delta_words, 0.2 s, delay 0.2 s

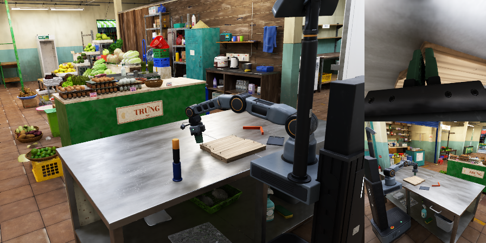R 80 605 1652, 18 98 -7, 38 0 93, 6. Base. Camera 1415, -1 28 96, 100 4 0

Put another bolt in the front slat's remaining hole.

R right 5 down 2 away 1 tipaway 0 close 6 B500500500
